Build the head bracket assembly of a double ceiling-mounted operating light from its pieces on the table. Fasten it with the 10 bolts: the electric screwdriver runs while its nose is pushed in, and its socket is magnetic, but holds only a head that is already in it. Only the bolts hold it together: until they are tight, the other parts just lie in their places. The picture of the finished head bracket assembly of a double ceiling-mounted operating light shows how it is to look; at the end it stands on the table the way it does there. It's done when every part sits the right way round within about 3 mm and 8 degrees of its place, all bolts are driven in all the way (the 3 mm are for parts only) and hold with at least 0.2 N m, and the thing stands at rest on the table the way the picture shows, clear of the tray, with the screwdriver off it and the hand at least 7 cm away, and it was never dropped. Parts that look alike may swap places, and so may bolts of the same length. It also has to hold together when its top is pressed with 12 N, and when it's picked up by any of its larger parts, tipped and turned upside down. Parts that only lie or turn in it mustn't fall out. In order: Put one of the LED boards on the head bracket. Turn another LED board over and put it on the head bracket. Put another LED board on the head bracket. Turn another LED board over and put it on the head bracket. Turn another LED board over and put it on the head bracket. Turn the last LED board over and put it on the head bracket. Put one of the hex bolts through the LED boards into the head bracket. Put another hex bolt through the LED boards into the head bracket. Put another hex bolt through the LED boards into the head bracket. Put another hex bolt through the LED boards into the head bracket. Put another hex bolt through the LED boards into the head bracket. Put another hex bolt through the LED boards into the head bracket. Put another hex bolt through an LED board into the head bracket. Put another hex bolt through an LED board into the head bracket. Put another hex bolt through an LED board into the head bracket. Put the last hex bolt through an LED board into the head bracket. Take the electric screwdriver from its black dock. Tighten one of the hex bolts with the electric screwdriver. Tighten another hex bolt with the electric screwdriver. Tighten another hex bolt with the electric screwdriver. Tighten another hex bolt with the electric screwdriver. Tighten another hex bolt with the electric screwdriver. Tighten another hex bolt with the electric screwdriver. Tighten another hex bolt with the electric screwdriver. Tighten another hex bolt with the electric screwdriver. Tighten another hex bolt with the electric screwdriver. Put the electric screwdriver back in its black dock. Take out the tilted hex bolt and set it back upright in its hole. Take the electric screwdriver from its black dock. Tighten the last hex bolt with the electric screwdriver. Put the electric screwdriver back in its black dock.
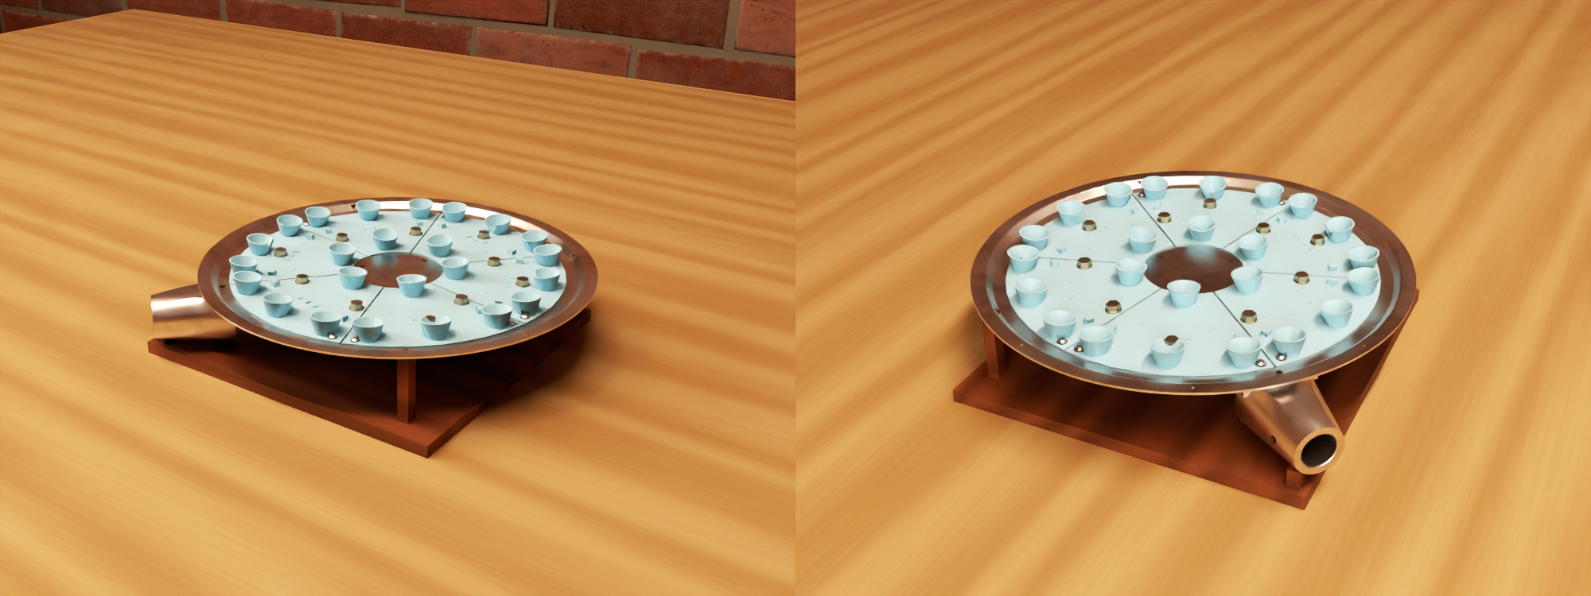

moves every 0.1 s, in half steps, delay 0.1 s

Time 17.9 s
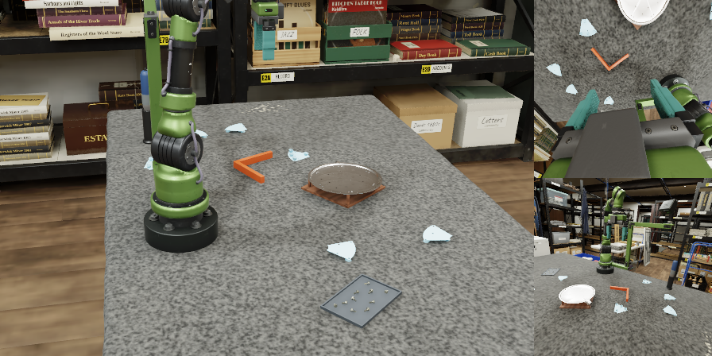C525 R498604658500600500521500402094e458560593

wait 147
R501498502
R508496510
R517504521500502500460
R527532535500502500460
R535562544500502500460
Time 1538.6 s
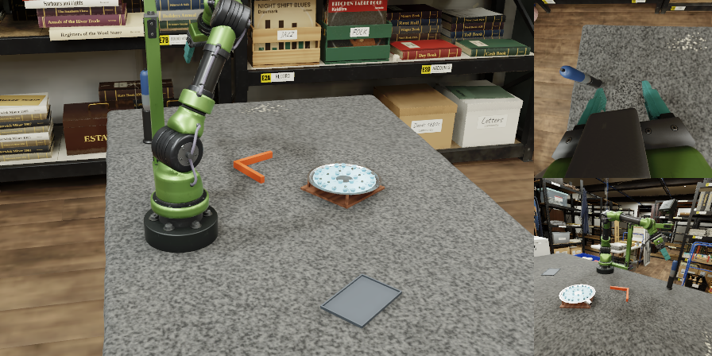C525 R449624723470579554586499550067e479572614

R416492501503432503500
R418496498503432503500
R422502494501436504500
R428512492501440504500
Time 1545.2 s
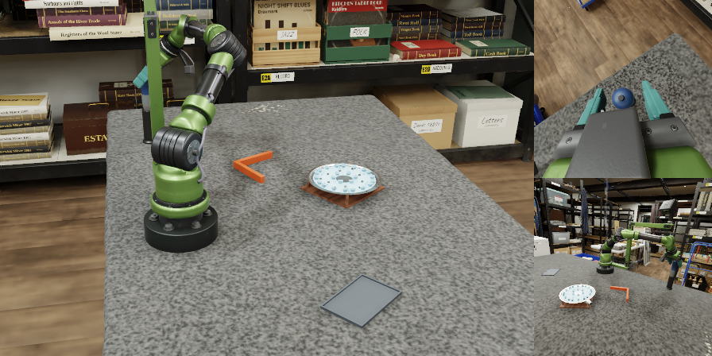C525 R407644725436575515523500597067e476599645

hold
R500500500
hold
Re487484494
hold
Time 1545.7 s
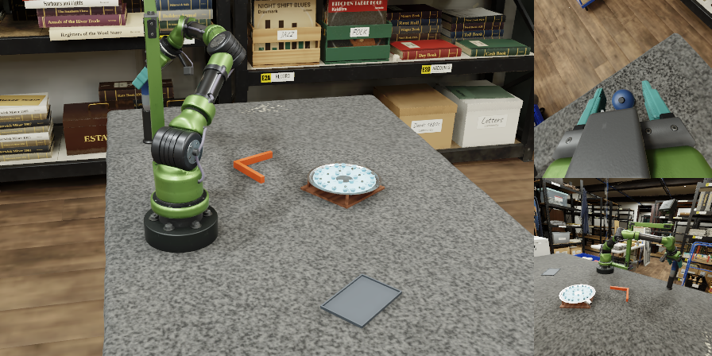C525 R406644725436575515523500597067e475599646

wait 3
R500500500500500500460
R500500500500500500460
R500500500500500500460
hold
hold
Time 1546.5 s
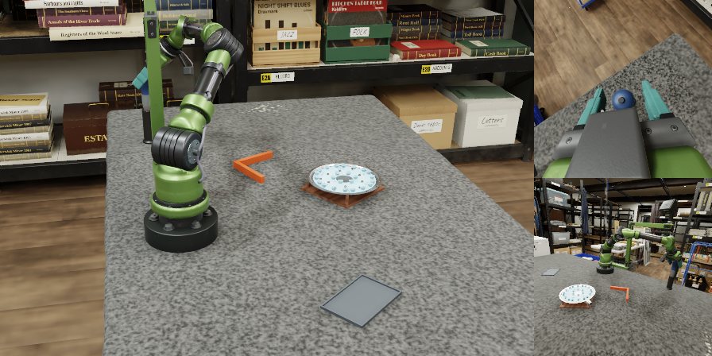C525 R406644725436575515523500597067e474597645

R500500500500500500460
R500500500500500500460
hold
hold
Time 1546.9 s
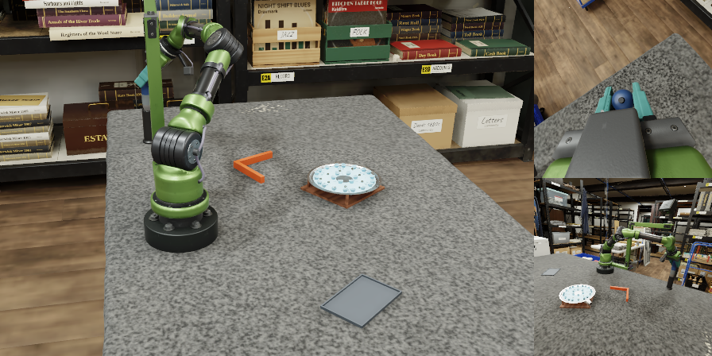C525 R406644725436575515523499597034e474597645

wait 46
R498490501
R497478503
R501460502501500502500
R508446499503500507500
R518442497506500515500
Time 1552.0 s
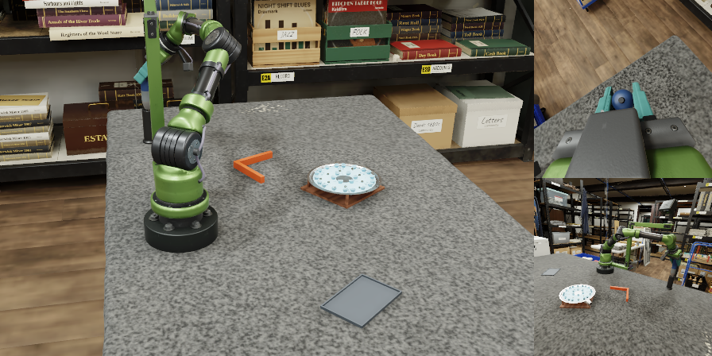C525 R406640725436575515522500597034e472596645

R528446493506500519500
R534454493505500524500
R535456490505500524500
R539460491505500524500
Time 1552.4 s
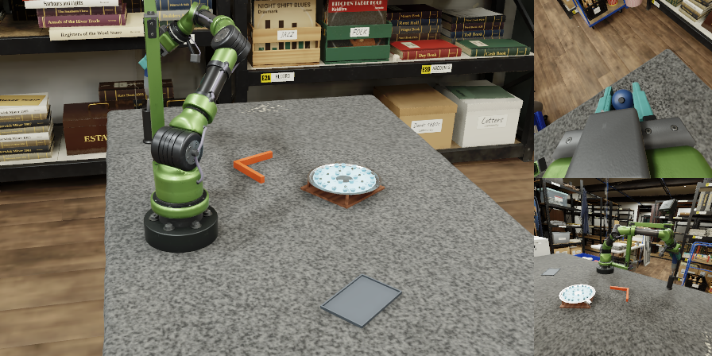C525 R411629724426565518523499597034e480595641

R543462489505500524500
R546464490504500522500
R545464489506500519500
R545458484502504510500
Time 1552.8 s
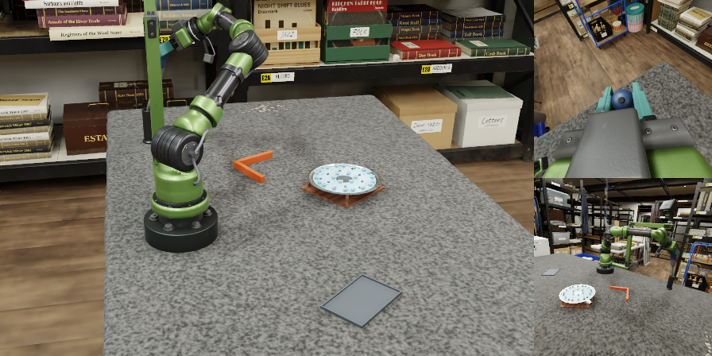C525 R421620722416551520523499597034e490597636

R546450480499510498500
R560460467496518491500
R582484457495526487500e533454414
R591504453495530487500
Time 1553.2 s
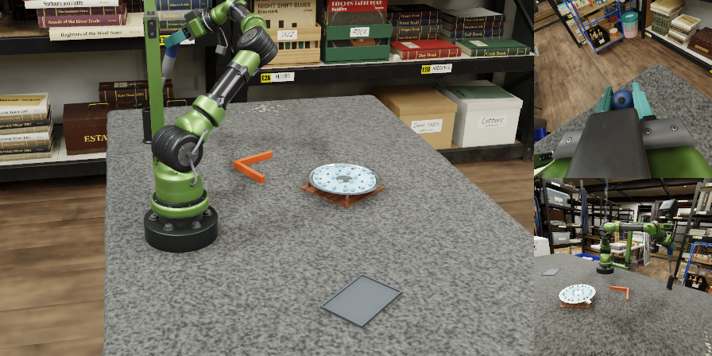C525 R432612717418550527531499595034e495591626

R592514455494530485500
R591522458492528486500
R590524460490528487500
R593528463490530487500
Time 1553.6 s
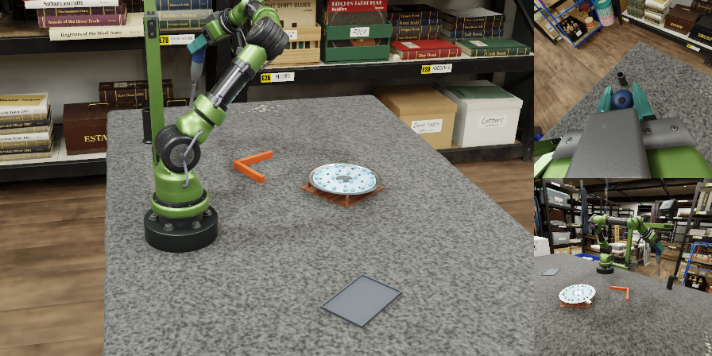C525 R452614707431560542551499586034e500582606

R596534464490530487500
R596540464489530489500
R593546463489528489500
R582554468490524491500
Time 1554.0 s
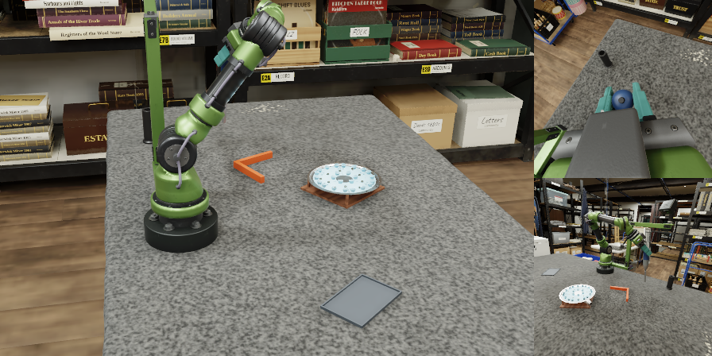C525 R472622699448569551569499572034e498576593

R568562475491520493500
R543560485494514496500
R520552492497506497500
R506540498
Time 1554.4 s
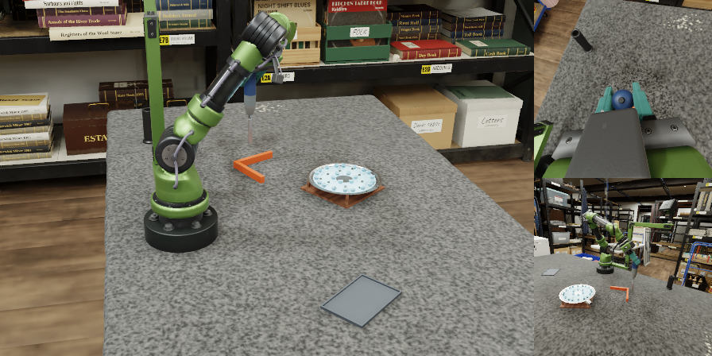C525 R487635694460574553579499561034e498576588

R499532498
R499524498
R502518499
R502510499
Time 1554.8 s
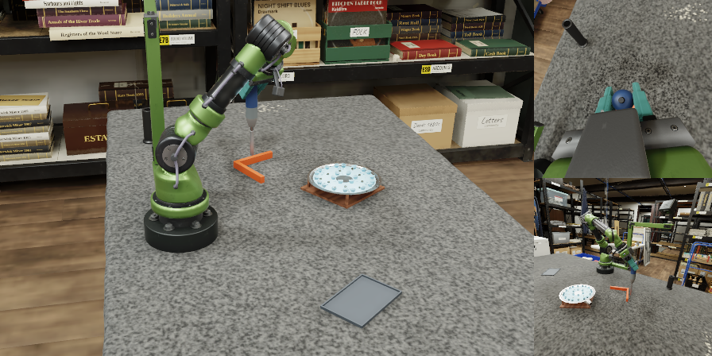C525 R487642693461575553580499560034e501578589

hold
hold
hold
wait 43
R503498497497500499500
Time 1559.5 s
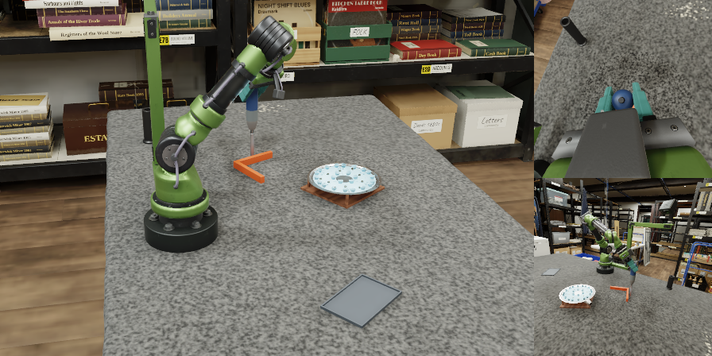C525 R487644693461575553580499560034e501578589

R505498496494500496500
R505498496493500494500
R504500494493500494500
R506500493491500493500
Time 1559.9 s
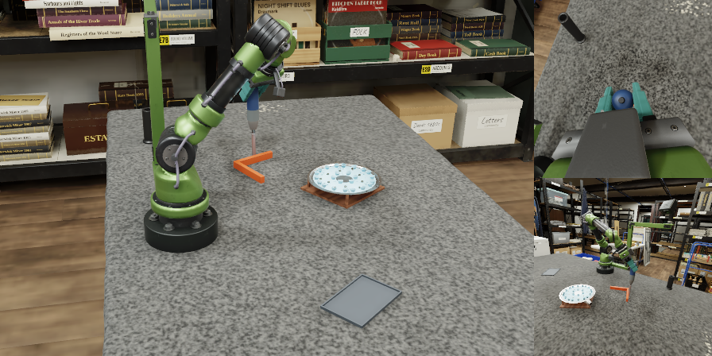C525 R488644693462578551580499560034e500577590

R504500494488502492500
R504502494487502490500
R506502493487500488500
R508502493484500487500
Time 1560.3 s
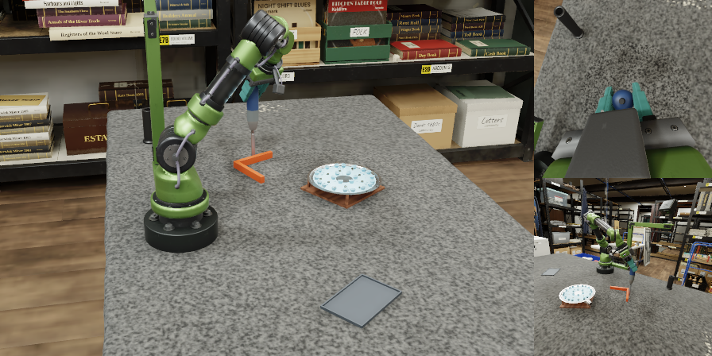C525 R488644692465581547580500560033e498576591

R506504493483502485500
R506502493483502485500
R507500491481500486500
R509500490481500486500
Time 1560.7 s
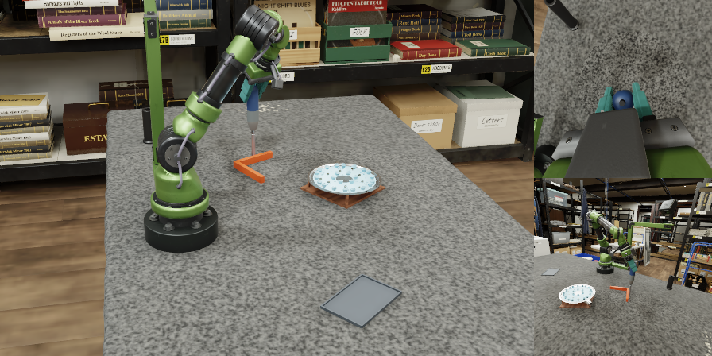C525 R488644692470586540580499560034e494574594

R507502491481500486500
R509502490481500486500
R507500491483500485500
R508500493484500487500
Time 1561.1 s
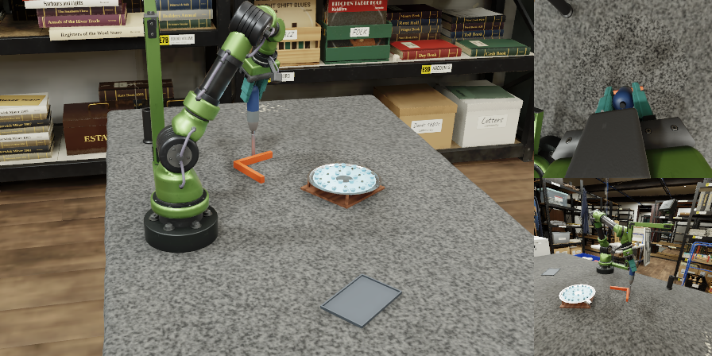C525 R489644691476592532580500561033e491572598

R508500493482502488500
R507500491481502486500
R507500491483500485500
R507500491481500486500
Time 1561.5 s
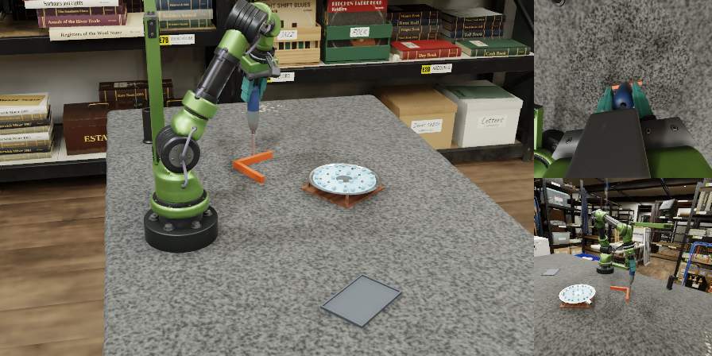C525 R489644691482595525580500560033e489572601

R509500490481500486500
R505502491482500488500
R507502491481502486500
R507500491481500486500
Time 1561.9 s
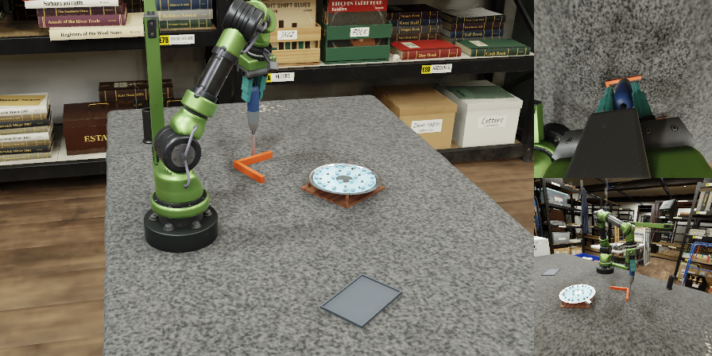C525 R490645690488598516580500561034e487572604

R508500493483500485500
R508502493484502487500
R508500493482502488500
R506500493481500486500
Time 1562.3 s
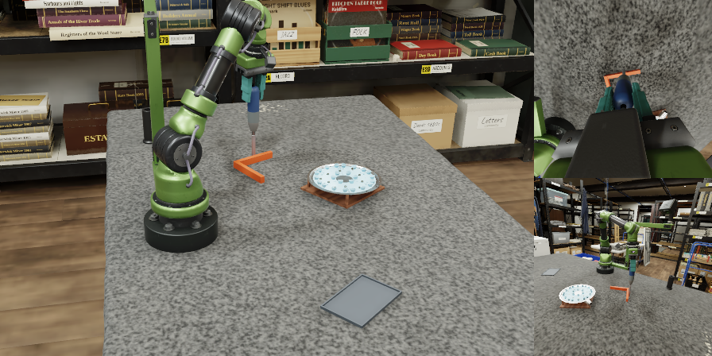C525 R490645690494599509580500560034e485573608

R504500494484500487500
R501498497487500488500
R499498503488500492500
R495498509
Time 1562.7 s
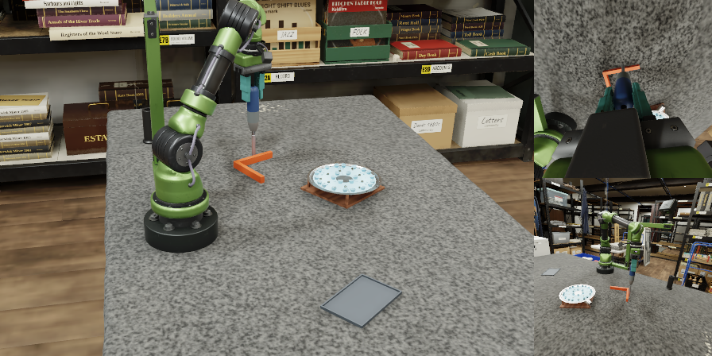C525 R490645690500600501580499561034e484573612

R493498509
hold
hold
hold
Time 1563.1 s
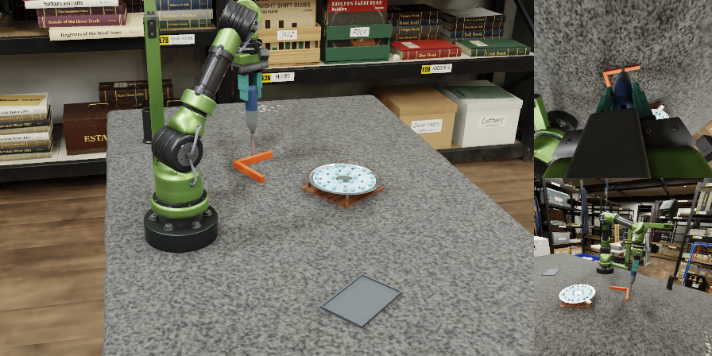C525 R489645691502600498580500560034e483575616

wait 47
R497500503
R493502509
R495502509
R497502503
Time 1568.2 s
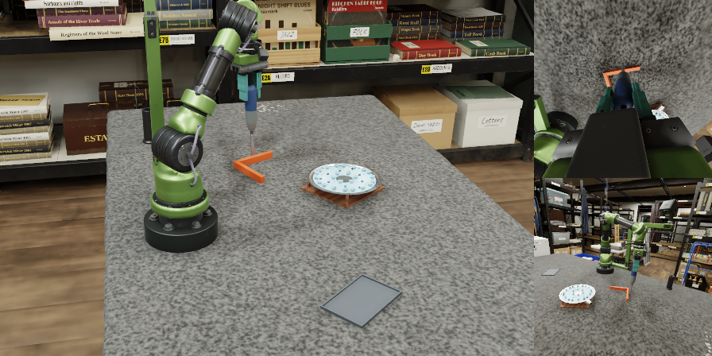C525 R488645692502600498580500560034e483575617

R500502500
R500502500
R500502500
hold
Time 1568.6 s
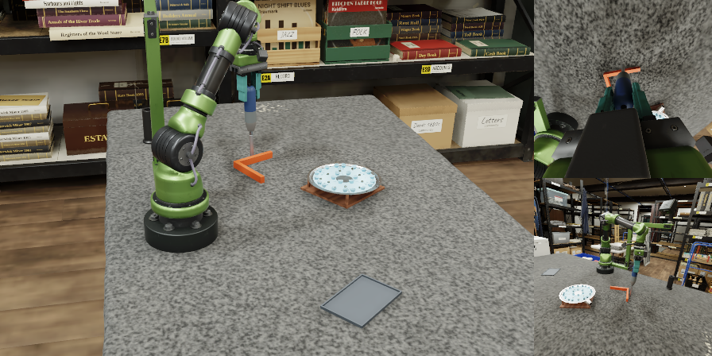C525 R488646693502600498580500560034e483576617

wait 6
Re484492502
hold
R500502500
hold
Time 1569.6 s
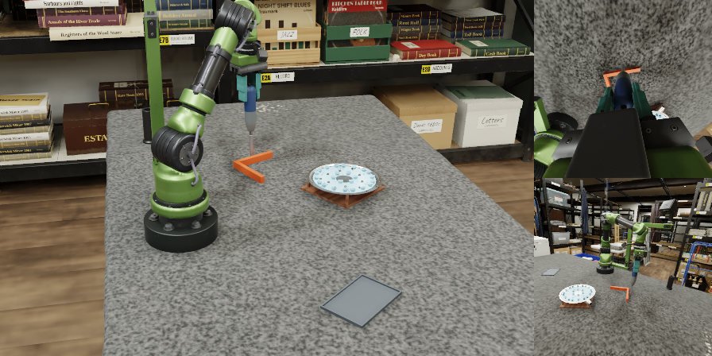C525 R488646693502600498580500560034e481575617

hold
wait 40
R500492500
R500478500
R500466500
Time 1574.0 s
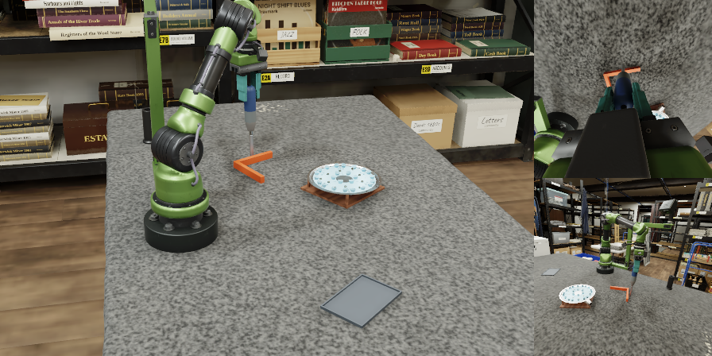C525 R488645693502600498580500560034e481575617

R501464497
R507456495500504500500
R519446493500508500500
R543440483502520499500
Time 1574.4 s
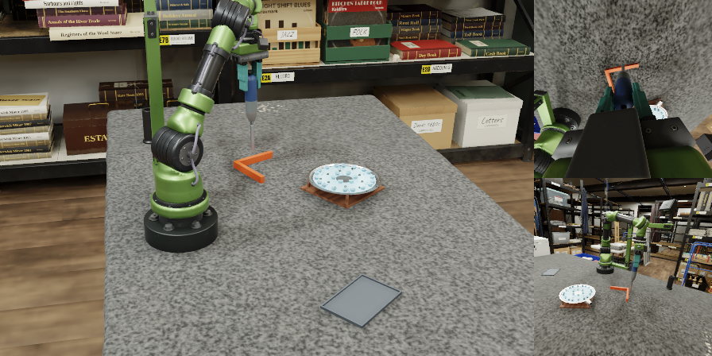C525 R489636692501600498581500559034e480573616

R569440473502532499500
R587452465503540501500
R595466462503542501500
R596478460500544500500
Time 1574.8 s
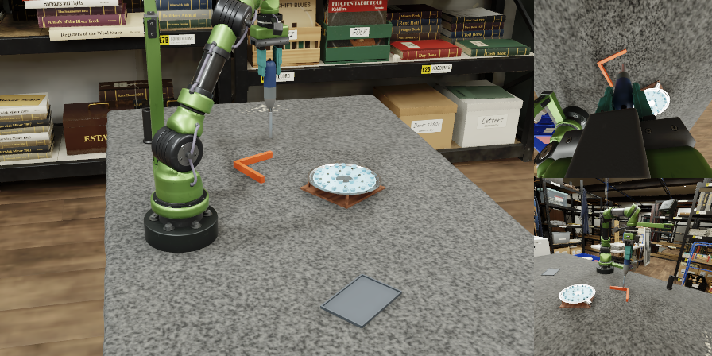C525 R505625686500600500593500537034e480572612

R596484455500546500500
R597488453502546499500
R597490451502546499500
R595494452502546499500
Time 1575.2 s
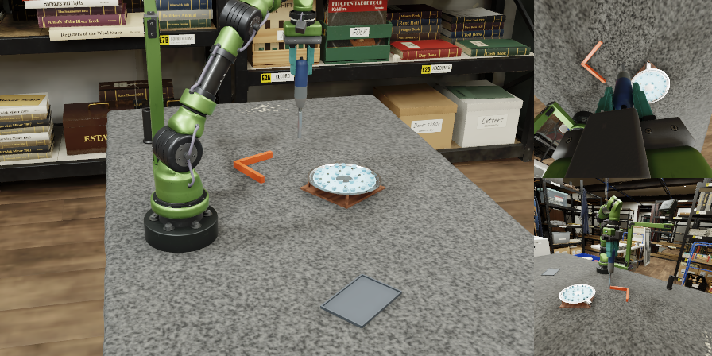C525 R526622676500600500600500504034e485573609

R594496450502546499500
R592502449502546499500
R587512448504544499500
R578530452502540499500
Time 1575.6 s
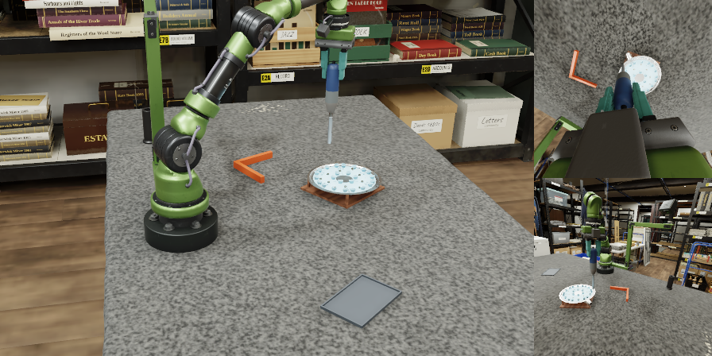C525 R546622665501600502595500469034e492576608

R564542460502532499500
R537542474501520497500
R515536490
R504520499500502500500
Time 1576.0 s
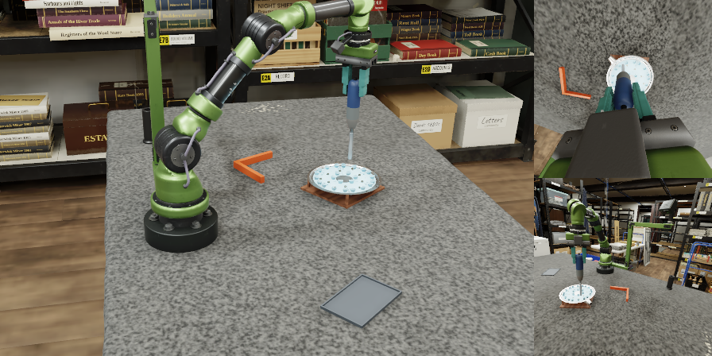C525 R557631658502600503587499450034e497579605

hold
hold
hold
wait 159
R500500496
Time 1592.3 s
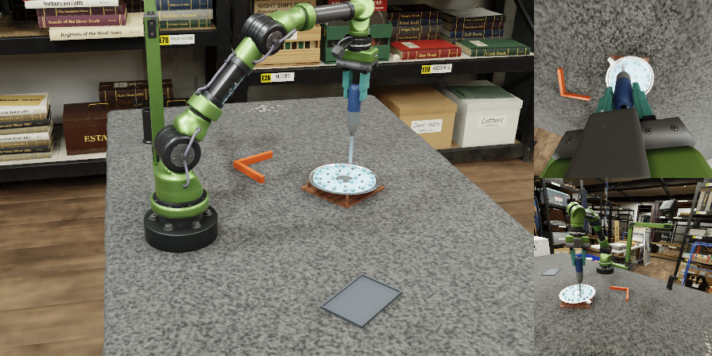C525 R558633658502600503587500450034e498579605

R506504487
R508506482
R505506485
R503502492
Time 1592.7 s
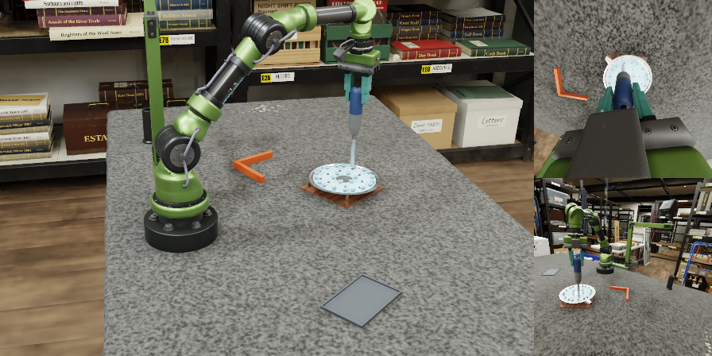C525 R559634655502600503587500450034e498579603

hold
hold
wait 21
R500500500
R500502500
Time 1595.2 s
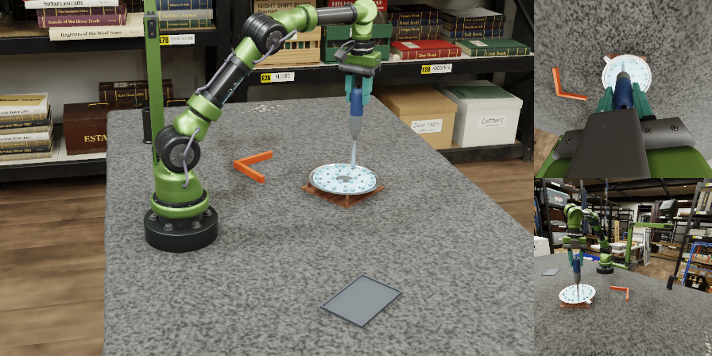C525 R559634654502600503587500450034e498579603

R499504498
R499504498
R500502500
R500502500
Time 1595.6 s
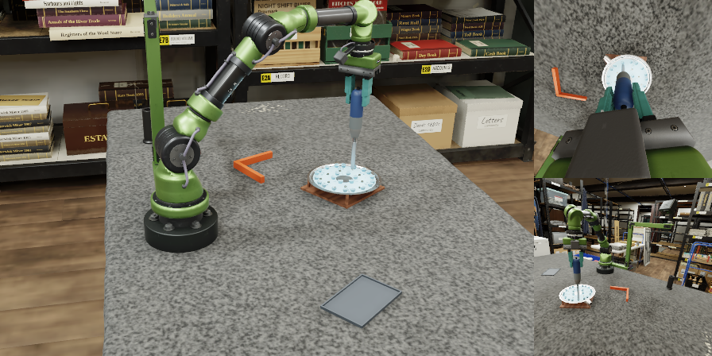C525 R559635654502600503587500450034e498579602

hold
hold
hold
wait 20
R500498500497500499500
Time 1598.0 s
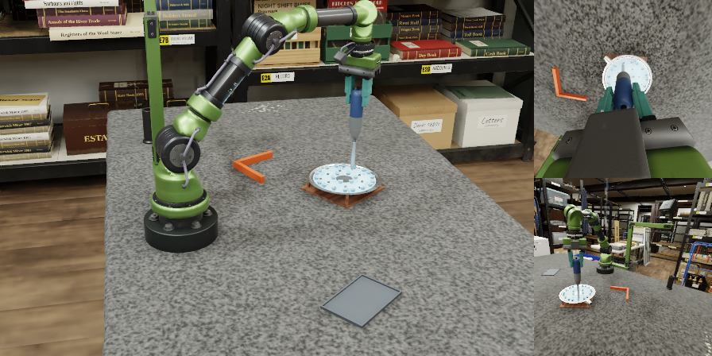C525 R559635654502600504587500450034e498579602

hold
hold
R497500499
hold
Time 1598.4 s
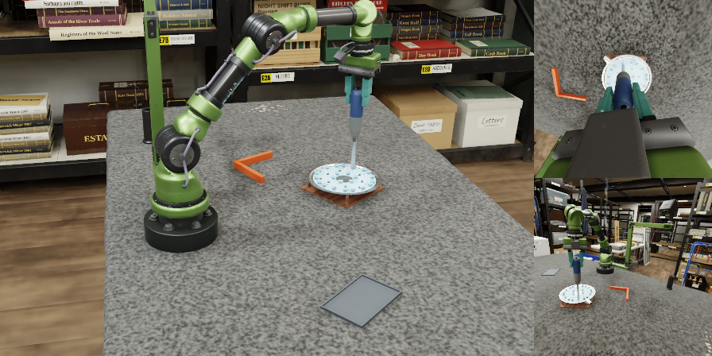C525 R559635654502600503587500450034e498579603

hold
R500500500497500499500
hold
hold
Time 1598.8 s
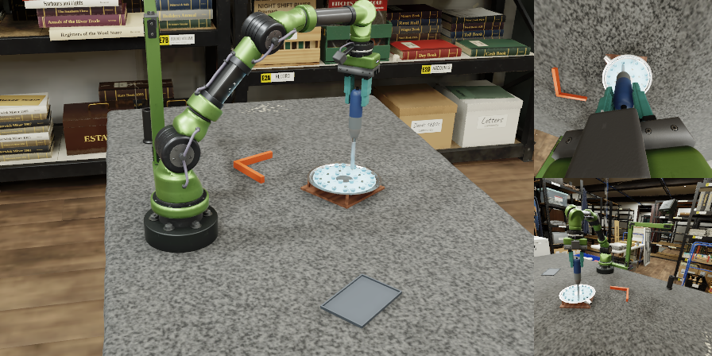C525 R559635655502600503587499450034e498578602

Re491498510
hold
hold
hold
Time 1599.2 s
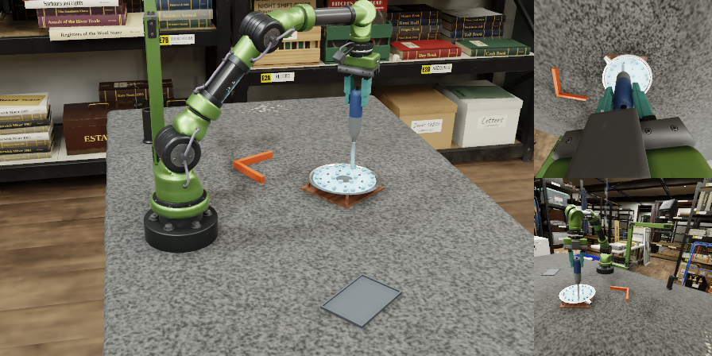C525 R559635655502600503587499450034e497578604

R501498497
hold
hold
hold
hold
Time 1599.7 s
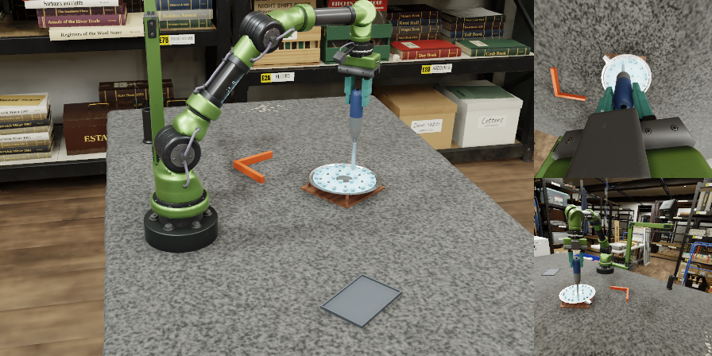C525 R559636654503600502587499450034e497578604

hold
hold
hold
hold
